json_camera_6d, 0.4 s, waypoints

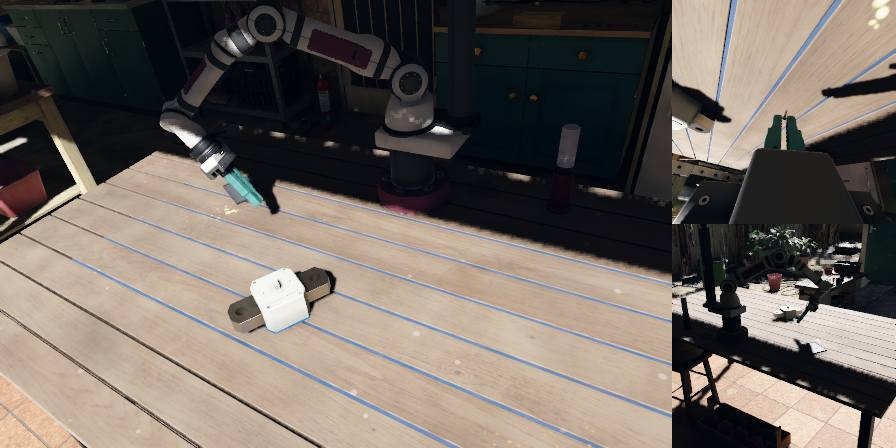R -182 -56 1086, 64 70 31, 15 -52 84, 6. Camera 650, -14 -80 -59
{"arm": {"position": [-0.182, -0.056, 1.086], "rotation": [-0.750, 0.496, 0.438, 0.149, -0.518, 0.843], "gripper": 0.006}}

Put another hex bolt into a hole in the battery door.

{"arm": {"position": [-0.142, -0.001, 0.975], "rotation": [-0.459, 0.613, 0.643, 0.475, -0.443, 0.761], "gripper": 0.003}}
